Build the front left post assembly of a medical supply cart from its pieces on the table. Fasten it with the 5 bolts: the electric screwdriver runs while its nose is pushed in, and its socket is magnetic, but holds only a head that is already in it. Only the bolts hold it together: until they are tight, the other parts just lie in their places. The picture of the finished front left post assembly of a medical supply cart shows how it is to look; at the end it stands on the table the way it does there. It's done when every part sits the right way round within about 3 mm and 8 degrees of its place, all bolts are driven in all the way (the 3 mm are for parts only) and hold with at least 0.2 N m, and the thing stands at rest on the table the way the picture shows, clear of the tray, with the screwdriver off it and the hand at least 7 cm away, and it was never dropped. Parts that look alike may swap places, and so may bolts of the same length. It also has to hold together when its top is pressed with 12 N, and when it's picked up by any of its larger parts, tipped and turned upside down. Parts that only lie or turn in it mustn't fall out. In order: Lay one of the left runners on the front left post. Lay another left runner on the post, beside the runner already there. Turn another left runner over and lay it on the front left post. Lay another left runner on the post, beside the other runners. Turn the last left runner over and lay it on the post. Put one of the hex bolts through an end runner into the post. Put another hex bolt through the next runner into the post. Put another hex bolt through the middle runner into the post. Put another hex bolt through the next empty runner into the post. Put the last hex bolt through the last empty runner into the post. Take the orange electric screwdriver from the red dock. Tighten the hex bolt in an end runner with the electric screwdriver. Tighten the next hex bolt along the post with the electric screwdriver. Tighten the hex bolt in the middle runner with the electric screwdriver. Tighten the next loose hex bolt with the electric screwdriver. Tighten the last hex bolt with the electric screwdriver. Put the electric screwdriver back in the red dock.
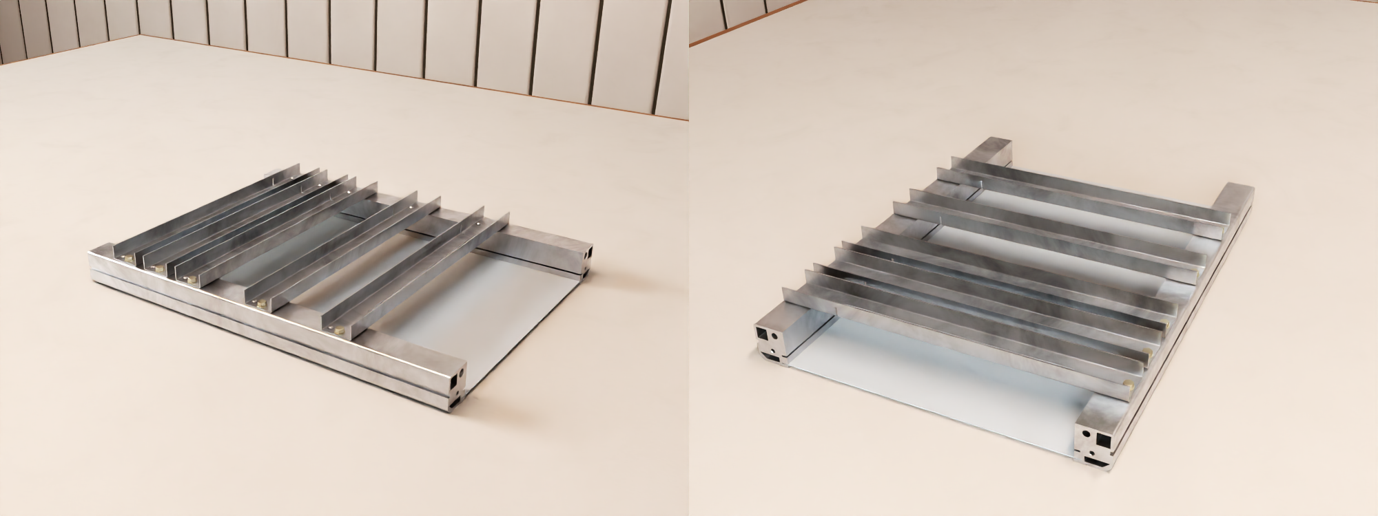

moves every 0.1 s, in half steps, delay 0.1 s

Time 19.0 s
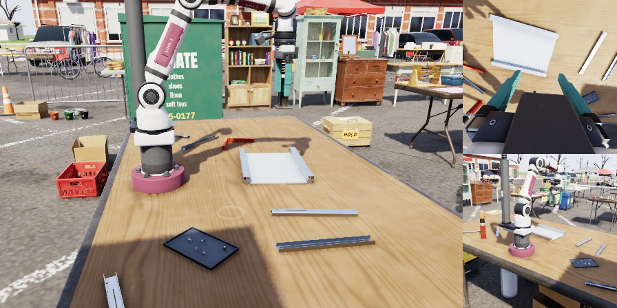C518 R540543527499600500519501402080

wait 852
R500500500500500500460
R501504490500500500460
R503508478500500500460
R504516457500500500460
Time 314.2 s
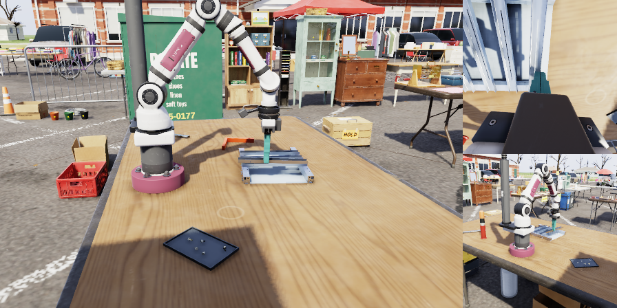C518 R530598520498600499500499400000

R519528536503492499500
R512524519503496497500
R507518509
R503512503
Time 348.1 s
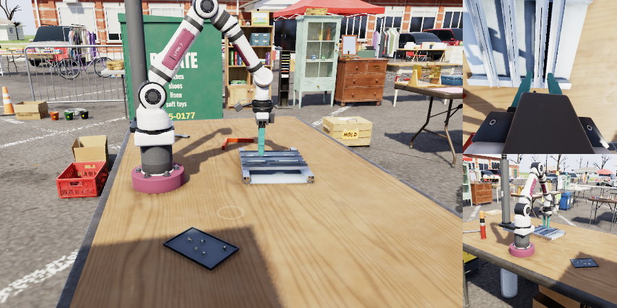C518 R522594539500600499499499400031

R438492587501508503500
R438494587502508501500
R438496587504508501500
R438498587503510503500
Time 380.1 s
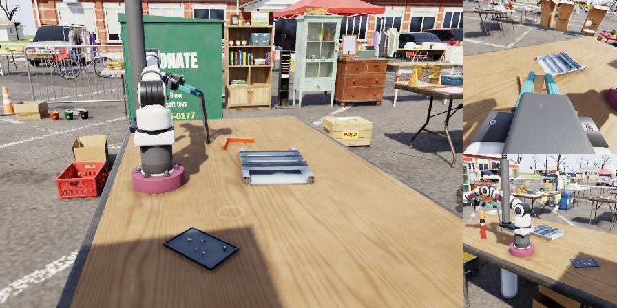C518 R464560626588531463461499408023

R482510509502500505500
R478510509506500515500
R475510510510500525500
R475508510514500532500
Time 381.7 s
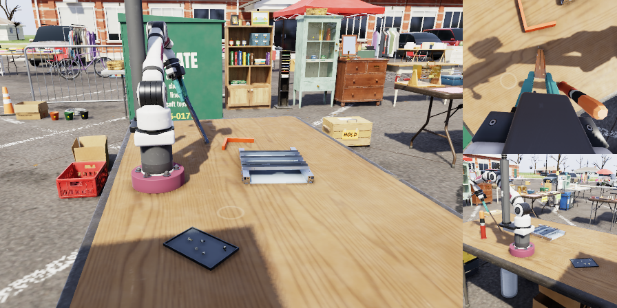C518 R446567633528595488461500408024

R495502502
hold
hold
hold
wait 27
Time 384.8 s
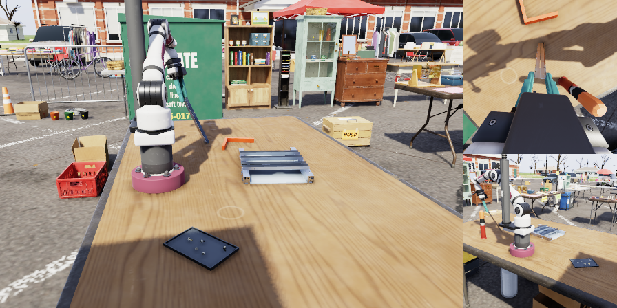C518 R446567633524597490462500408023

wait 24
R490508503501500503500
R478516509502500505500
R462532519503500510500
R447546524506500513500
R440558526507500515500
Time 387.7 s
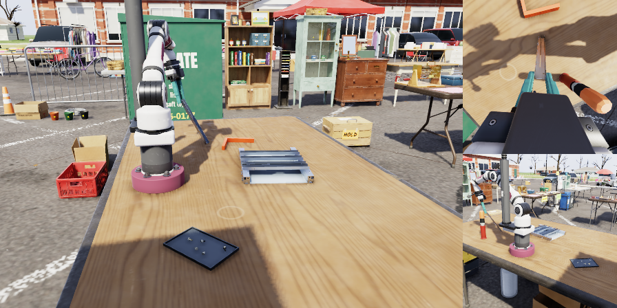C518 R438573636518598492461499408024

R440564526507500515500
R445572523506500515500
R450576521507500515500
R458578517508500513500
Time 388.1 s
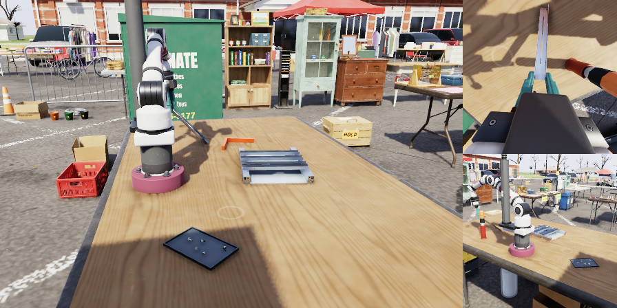C518 R428585640510599494461499408024

R466574514508500513500
R475568510507500511500
R483558507506500508500
R489548507
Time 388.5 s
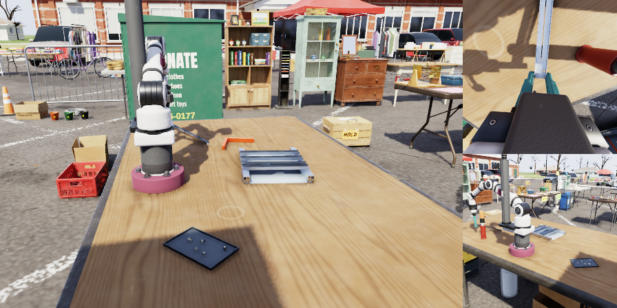C518 R421600643502600499461499408024

R492544504501500503500
R495536502501500503500
R499526504
R501522503
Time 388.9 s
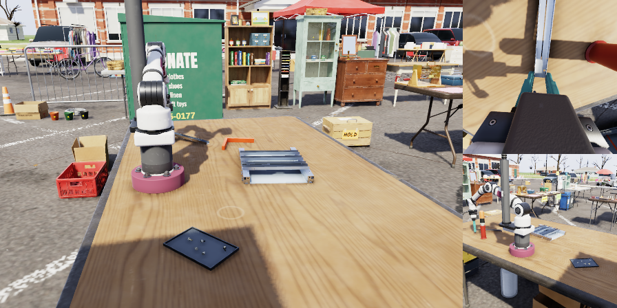C518 R420609643500600499462499408024

R500520500
R500518500
R502512501
R502506501
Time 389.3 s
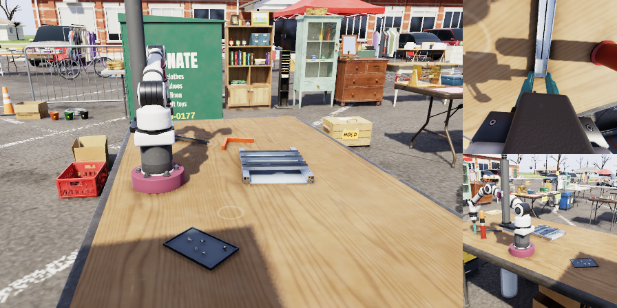C518 R420613643500600500462499408024

hold
hold
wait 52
R500500500500500500515
R500500500500500500508
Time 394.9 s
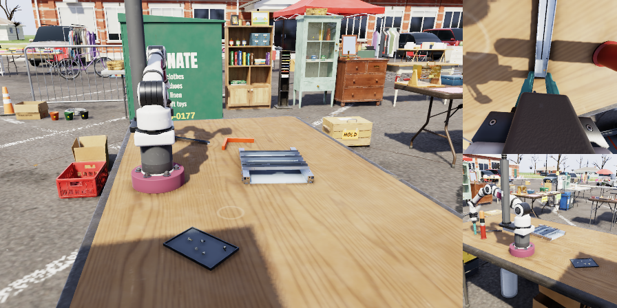C518 R420613644500600500462500408023

hold
hold
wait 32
R500498500
R500492500
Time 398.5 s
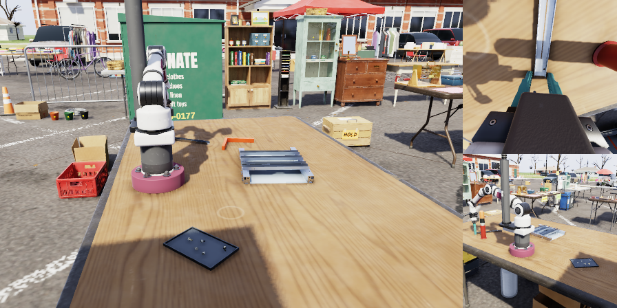C518 R420613644500600500462500408031

R503482499
R515472493
R531468483500500500480
R553472470
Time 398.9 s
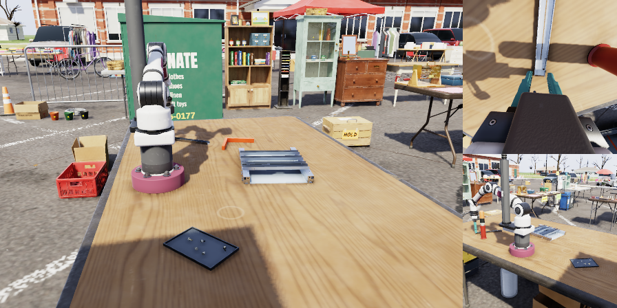C518 R424608642499600500462500408031

R566482461
R570494456
R562504462
R545508473
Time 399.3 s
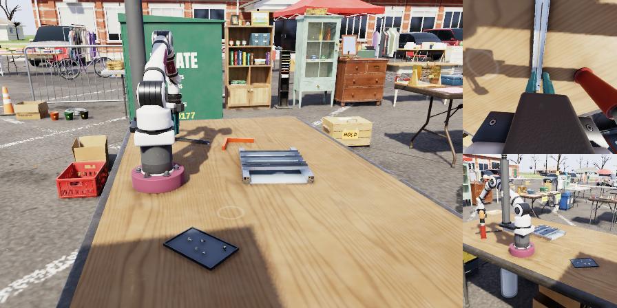C518 R437606634499600501462500408011

R527508484
hold
R503502497
hold
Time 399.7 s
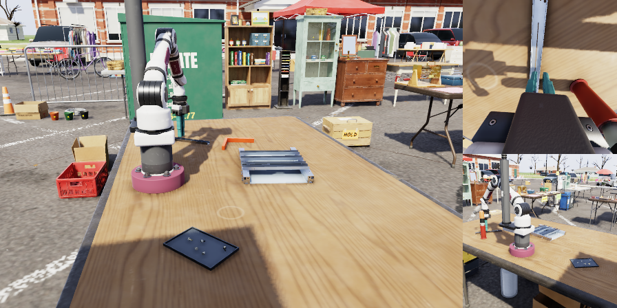C518 R441607632499600500462500408011

hold
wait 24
R500504500
R499510502
R497516501
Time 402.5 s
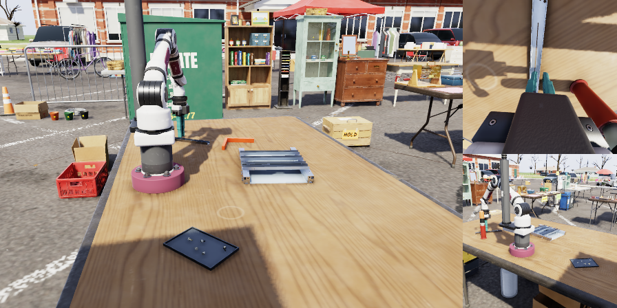C518 R441608632500600500462500408011

R497522501
R498522499
R498518499
R498510499
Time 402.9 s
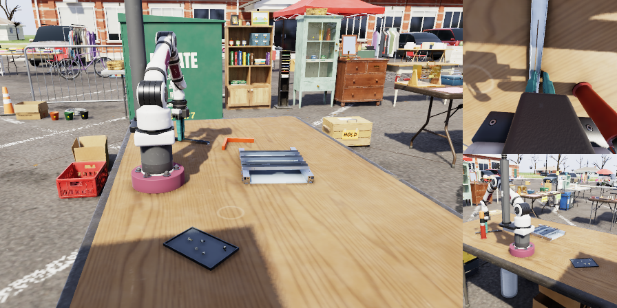C518 R440612632500600500462500408011

R500504500
hold
R500500500500500500489
R500500500
hold
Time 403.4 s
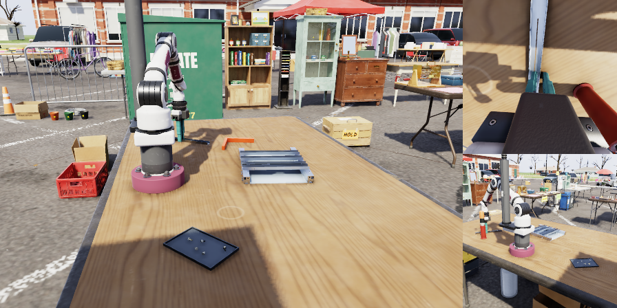C518 R440613632500600500462500408006

hold
hold
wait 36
R500494500
R500486500
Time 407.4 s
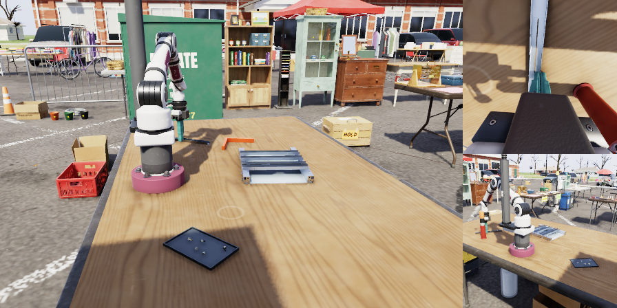C518 R440612632500600500462500408000

R502472501
R503462499
R510456489
R519456475498498499500
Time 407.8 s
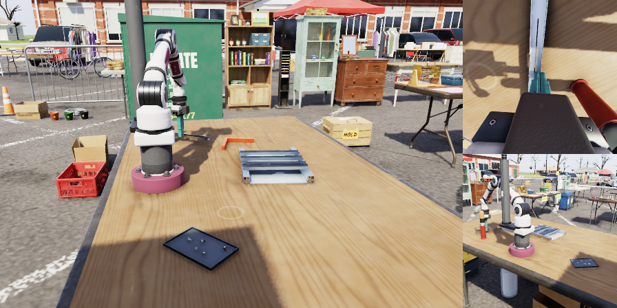C518 R442604630500600500462500408000

R536464457498496499500
R551472439498494499500
R560480425500492500500
R564484418498490499500
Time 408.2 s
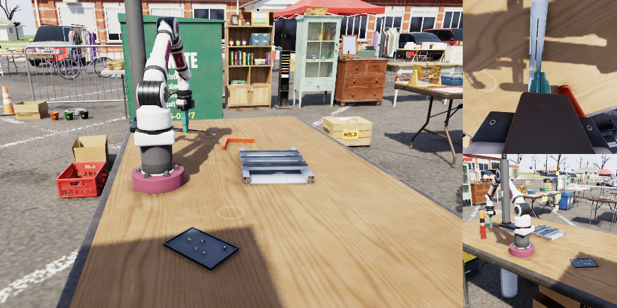C518 R451599620499600501466500406000

R565488417498490499500
R564490414498490499500
R564490412496492499500
R568488413496492499500
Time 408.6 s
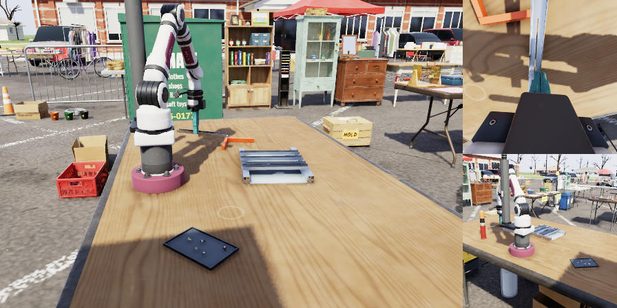C518 R464596602499600501472500404000

R573490417496490499500
R576492420499490497500
R577494425499492497500
R580496428496492499500
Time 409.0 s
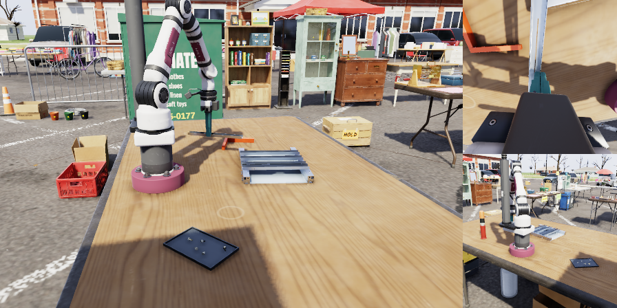C518 R480594586499600501478501402000

R582498429496490499500
R582498427497490497500
R581500424497490497500
R578500421497490497500
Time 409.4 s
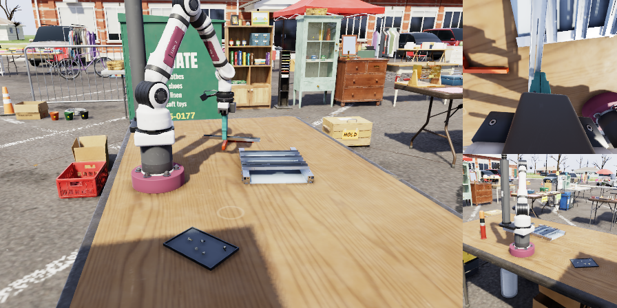C518 R496594571498600500485500401000

R572502415499492497500
R567502409499492497500
R562502407497490497500
R556504405496490499500
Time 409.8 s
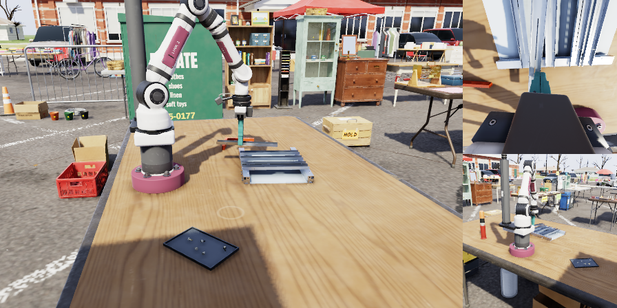C518 R511594553498600501492501400000

R552506404496490499500
R552508406497492497500
R554510406497492497500
R555512407496490499500
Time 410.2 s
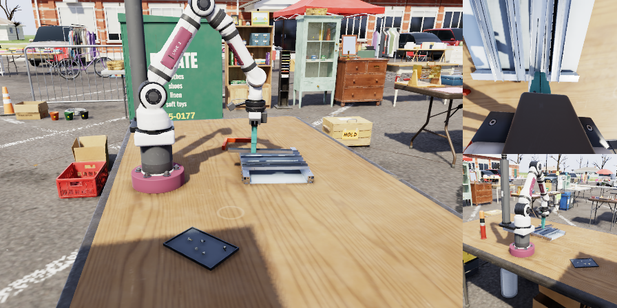C518 R521596533499600501498501400000

R554516417496492499500
R547522432496494499500
R533526452499494497500
R521528471499496497500
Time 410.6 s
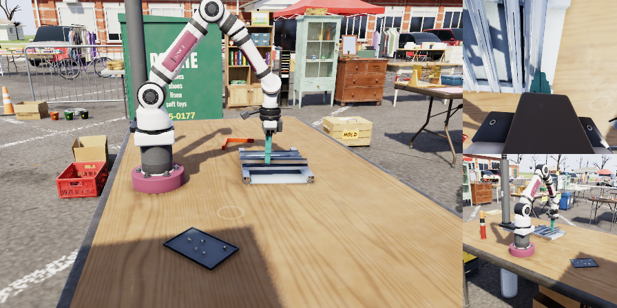C518 R531600519498600501504501400000

R509524486
R504518495
R503510499
hold
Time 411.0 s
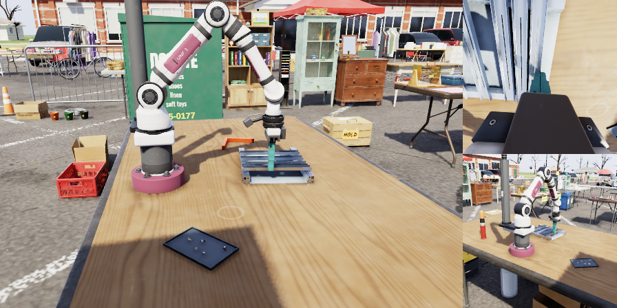C518 R532604518499600500504500400000

hold
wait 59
R498502499
R499504497
R499506497
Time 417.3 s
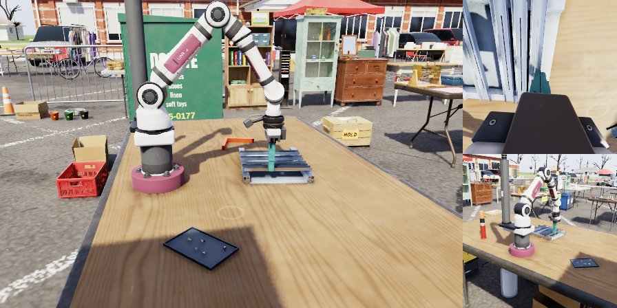C518 R532605518499600500504500400000

R499506497
R498506499
R500506500
R500506500
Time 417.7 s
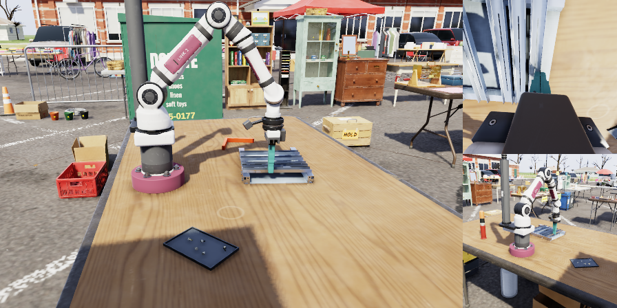C518 R532606517500600500504500400000

R500506500
R500506500
R498508499
R500500500
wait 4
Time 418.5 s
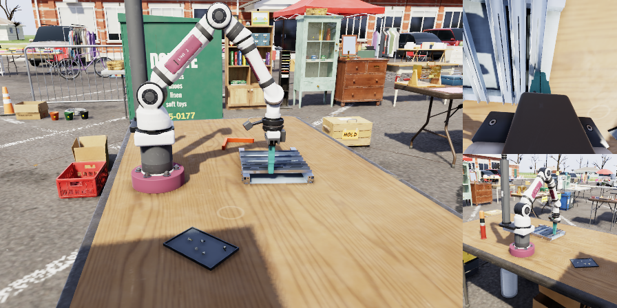C518 R532606517499600500504500400000

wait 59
R500500500500500500514
R500500500500500500510
hold
hold
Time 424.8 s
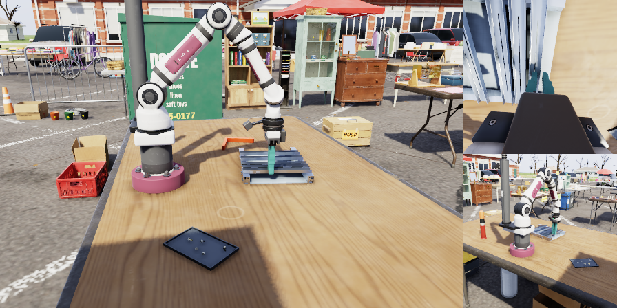C518 R532606517499600500504500400010

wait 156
R498496499
R498492499
R501482498
R501474498
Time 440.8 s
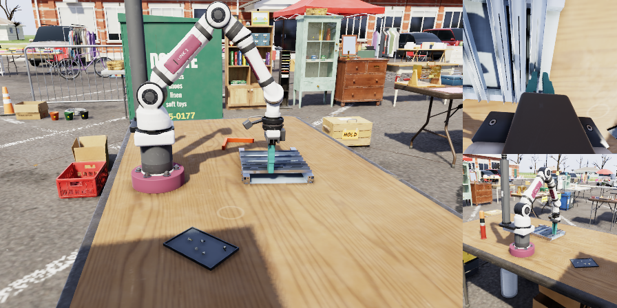C518 R532604517499600500504500400010

R493466489500502500500
R483462475500504500505
R471466456499506497500
R460474438499506496500
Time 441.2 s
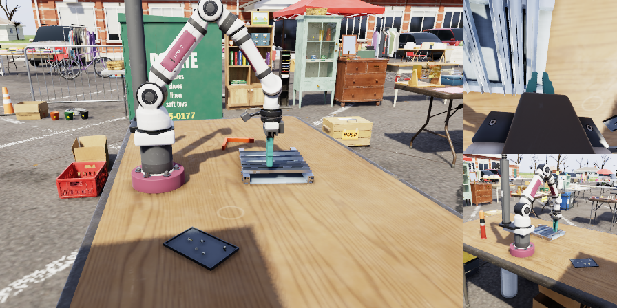C518 R529597512501600500502500400015

R451484422499510496497
R447492414499512496500
R442496410498512495500
R438498409498512495500
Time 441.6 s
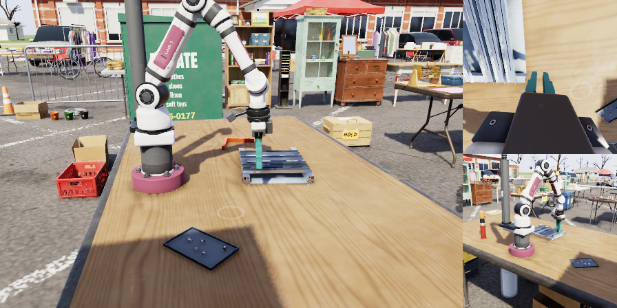C518 R518594495506600501494501400012

R439502407498512495500
R440506403496512494500
R442508404495512496500
R444510405495512496500
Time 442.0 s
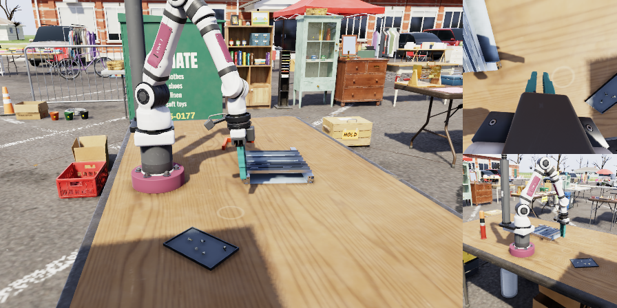C518 R506595475511599500486502401012

R443512408497512497500
R442512410495512496500
R440516410495512496500
R439520407495512496500
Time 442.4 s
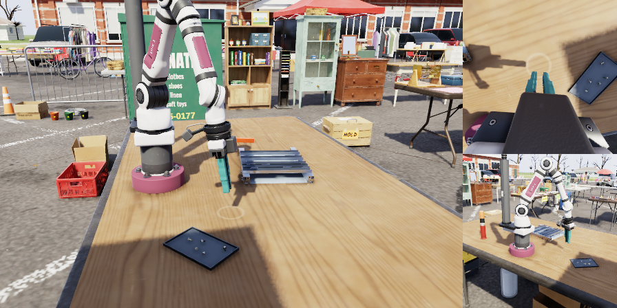C518 R493598454516599498476502403012

R439520407495512496500
R439520407495512496500
R441524412495512496500
R447528420495510496500
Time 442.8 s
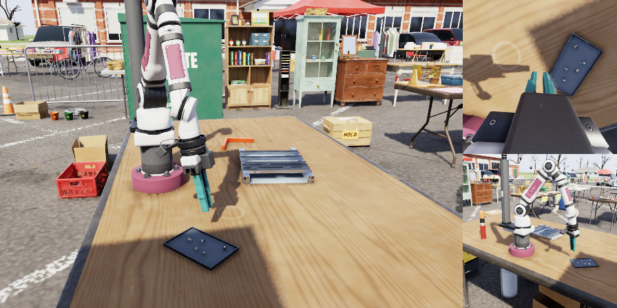C518 R482602438520598496470502405012

R456530436496508499500
R470532454496506499500
R482528473
R492520487497502501500
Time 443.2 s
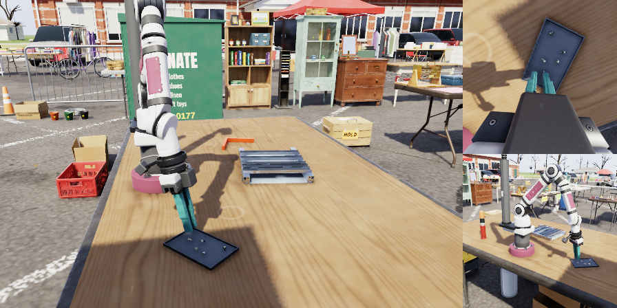C518 R476608428522597494466502406012

R498510495
hold
hold
hold
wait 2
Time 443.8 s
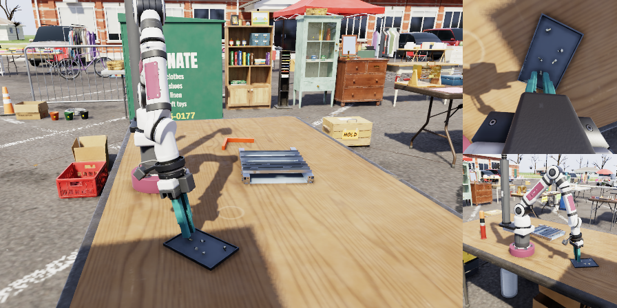C518 R475609427521598493465501406012

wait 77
R496504499500494500500
R494508498500490500500
R497510497500488500500
R499512497500490500500
R498512499
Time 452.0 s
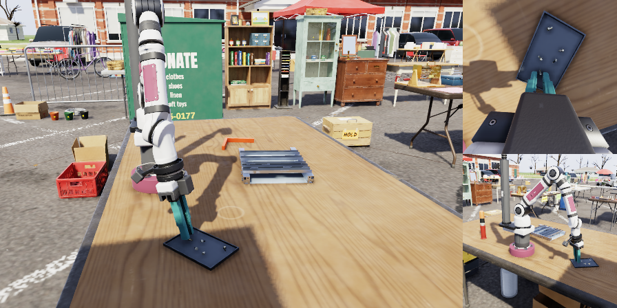C518 R475611426521598494472501404012

R498508499
R500504500
hold
R500500500500500500488
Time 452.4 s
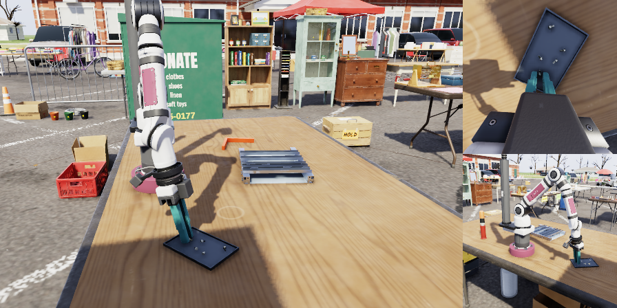C518 R474612426522598495473501404012

hold
hold
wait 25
R500498500
R500494500
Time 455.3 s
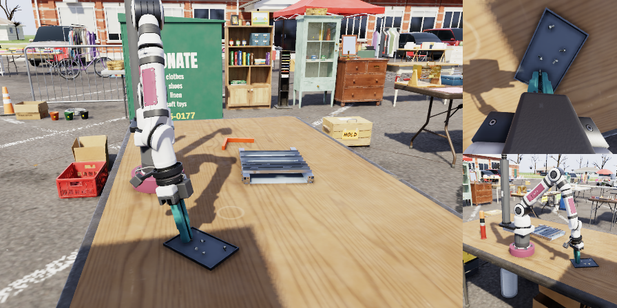C518 R474612426522597495473501404006

R502488501502500507500
R502486501505502516500
R502488501509504530500
R500490500513506543500
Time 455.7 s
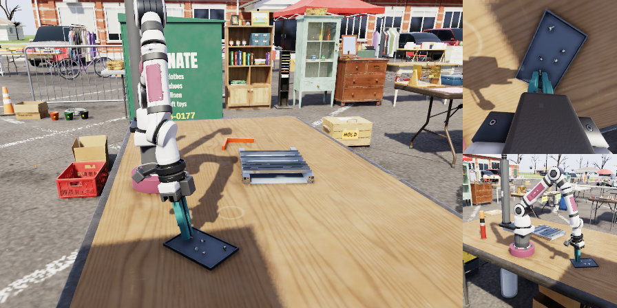C518 R475610427514599497472501404006

R499494497513508553500
R497496497516508558500
R497496497515508560500
R498496499518506559500
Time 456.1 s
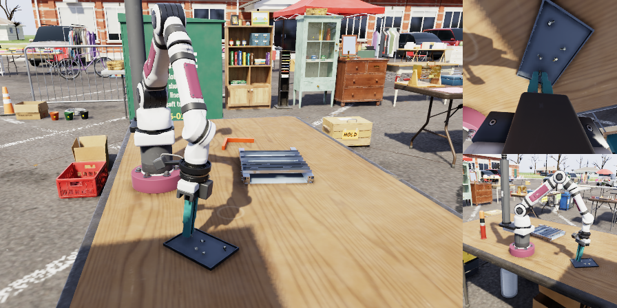C518 R475608426476597508467499406006

R499498502518506557500
R499500502520506558500
R497500501522504558500
R497502501523504557500
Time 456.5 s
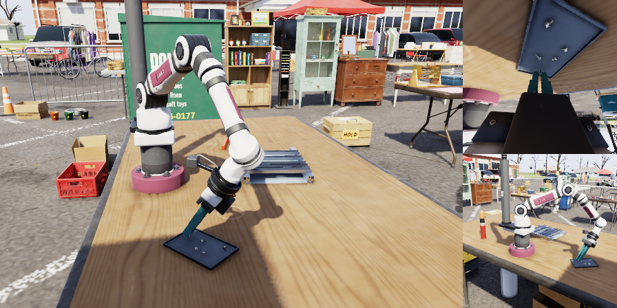C518 R475607426439576521464497407006

R499504502522504548500
R499508504519504538500
R499510504511502523500
R499512504506502513500
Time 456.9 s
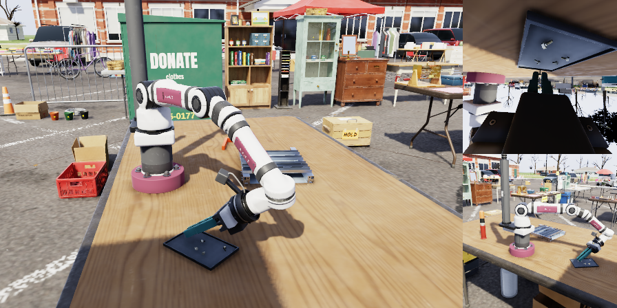C518 R476608426419550532462497408006

hold
hold
hold
hold
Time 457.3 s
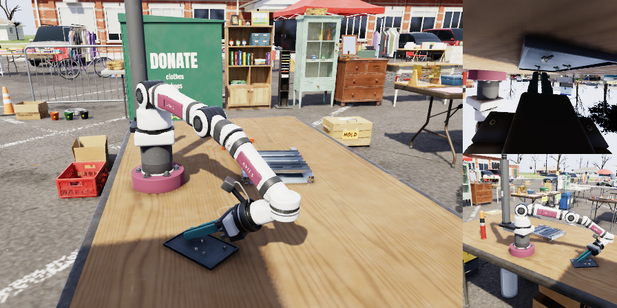C518 R476609426418547533461497408006

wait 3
R500502500
R501504498
R500504500
R500504500
